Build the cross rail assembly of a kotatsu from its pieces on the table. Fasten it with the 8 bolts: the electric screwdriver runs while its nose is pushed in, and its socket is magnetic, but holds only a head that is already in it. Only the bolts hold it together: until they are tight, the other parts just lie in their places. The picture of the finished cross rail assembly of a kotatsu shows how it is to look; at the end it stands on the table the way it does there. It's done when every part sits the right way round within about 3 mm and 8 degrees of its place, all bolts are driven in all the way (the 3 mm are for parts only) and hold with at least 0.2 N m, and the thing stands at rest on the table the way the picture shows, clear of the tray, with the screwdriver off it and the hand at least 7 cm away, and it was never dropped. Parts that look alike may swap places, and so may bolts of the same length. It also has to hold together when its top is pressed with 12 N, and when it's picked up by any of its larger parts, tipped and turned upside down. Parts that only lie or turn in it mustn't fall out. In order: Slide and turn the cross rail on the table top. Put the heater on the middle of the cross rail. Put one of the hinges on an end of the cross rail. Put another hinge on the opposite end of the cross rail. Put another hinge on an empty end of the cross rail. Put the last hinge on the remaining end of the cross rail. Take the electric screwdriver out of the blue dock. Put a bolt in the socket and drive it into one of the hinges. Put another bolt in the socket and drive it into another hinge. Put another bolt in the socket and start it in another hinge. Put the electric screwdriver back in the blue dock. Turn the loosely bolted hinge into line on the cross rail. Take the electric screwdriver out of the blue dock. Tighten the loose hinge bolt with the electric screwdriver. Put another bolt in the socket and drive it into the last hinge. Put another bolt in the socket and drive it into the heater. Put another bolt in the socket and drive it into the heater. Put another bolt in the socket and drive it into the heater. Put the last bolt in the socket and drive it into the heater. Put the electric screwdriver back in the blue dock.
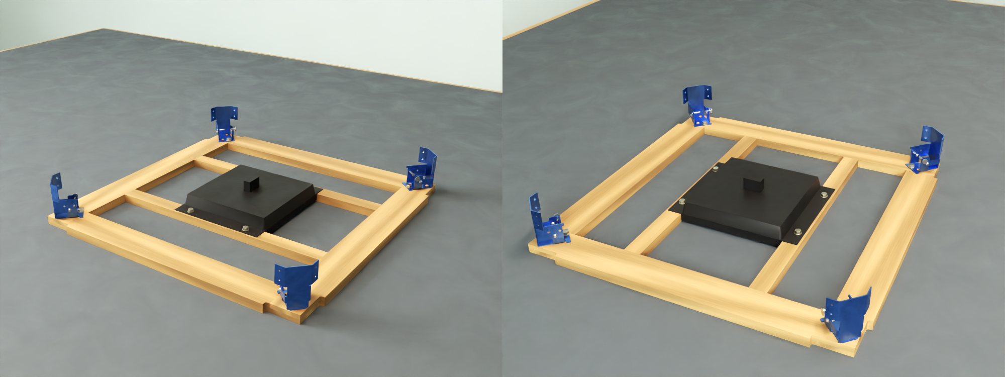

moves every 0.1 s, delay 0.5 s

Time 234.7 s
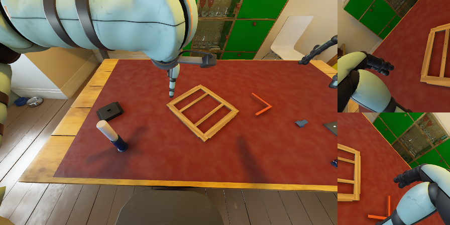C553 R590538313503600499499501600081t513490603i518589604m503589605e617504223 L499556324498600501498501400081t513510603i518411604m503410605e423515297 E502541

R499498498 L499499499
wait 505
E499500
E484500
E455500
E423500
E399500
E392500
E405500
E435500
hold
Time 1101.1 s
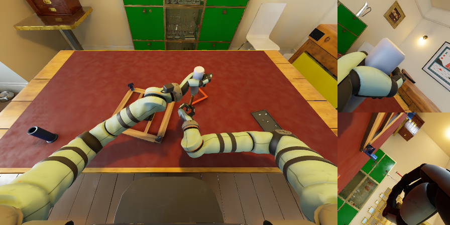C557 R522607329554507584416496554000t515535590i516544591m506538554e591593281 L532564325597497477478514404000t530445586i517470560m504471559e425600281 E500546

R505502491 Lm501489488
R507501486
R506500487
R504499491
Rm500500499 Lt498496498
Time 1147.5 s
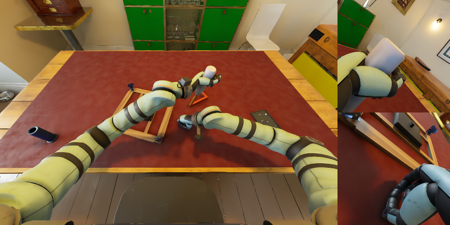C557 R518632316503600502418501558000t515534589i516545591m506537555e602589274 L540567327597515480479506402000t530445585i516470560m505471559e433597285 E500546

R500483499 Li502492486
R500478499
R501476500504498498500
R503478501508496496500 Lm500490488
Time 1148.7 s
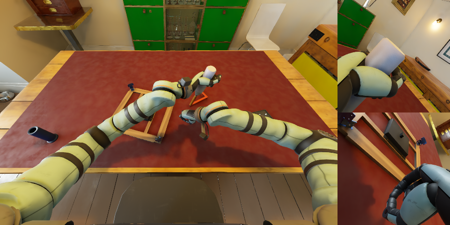C557 R520619317511597521413499550000t515534590i516545591m506538553e605583276 L540567327597515480479506402000t530445586i517470560m505471559e433597285 E500546

R505499501515493493500 Lm499490488
R505499501515494493500
R506499501514494493500 L495498497500504497500
R507499501514493492500 L491498496500507493500
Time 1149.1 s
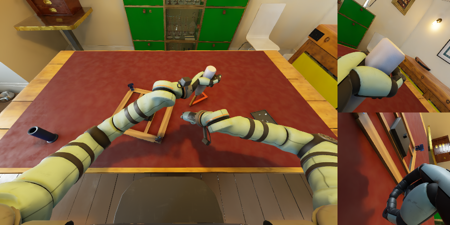C557 R523619319518588544409498541000t515534590i516545591m506538553e607584273 L540567327597515480479506402000t530445586i517470560m505471559e433597285 E500546

R506499502515493492500 L486498495500510490500
R505499501514494493500 L485498492499514488500m500490488
R506499502514494493500 L485498493499513488500e462422537
R507500503515493493500 L482500499498510488500m501490488e476416534
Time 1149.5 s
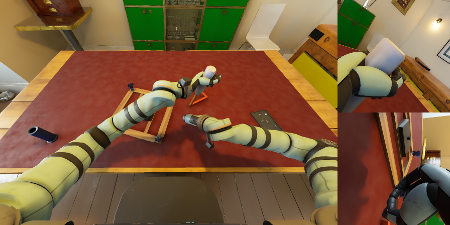C557 R526619320521574564405500531000t515534590i516545591m506538553e609586269 L540567327597514479478506403000t530445585i517470560m504471559e431597285 E500546

R507500502515493493500 L482505500498510489500
R507499501514494493500 L488509495500511491500t498495497
R507498502514494493500 L495511495500507495500
R507499502515493493500 L500510497
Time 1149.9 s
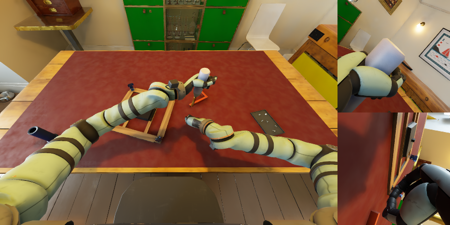C557 R529619321520556580402505521000t515534590i516545591m506538553e612586265 L536566324593498462463511408000t530445585i517470560m504471559e417580294 E500546

R507498502514493493500e505497493 L501505498
R505497502512494494500 L500500498501501500500
R502493501508497496500
R500491500504499498500 Lt498496498
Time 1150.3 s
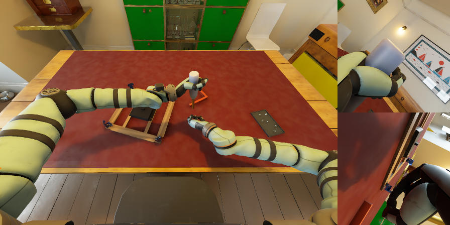C557 R532619323516532594402513512000t515534590i516545591m506538553e615586260 L529570323585482450453516413000t530445585i517470560m505471559e416565299 E500546

R499493499
hold
hold
hold
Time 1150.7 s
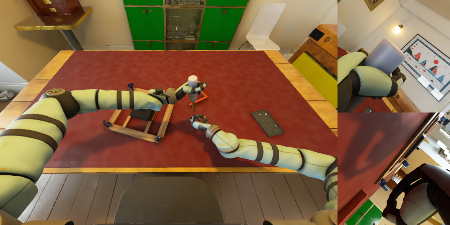C557 R535619324509515598402519507000t515535590i516545591m506538553e617585258 L530572323584482449452516414000t530445585i517470560m505471559e417566299 E500546

hold
hold
hold
R499498499
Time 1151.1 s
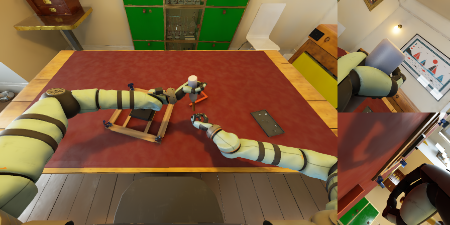C557 R535617324509512599402520507000t515535590i516545591m506538553e617584258 L530572323584482449451516414000t530445586i517470560m505471559e417566299 E500546

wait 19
Lt498495497
hold
hold
hold
hold
hold
hold
hold
hold
hold
hold
Lt498496497
hold
hold
hold
hold
hold
L499498498501503501500
L498499498502507501500
Rt500503498 L498500496503511501500
L497500495504515502500
L496499495505517502500
L497499494505517501500
L497499495504515501500
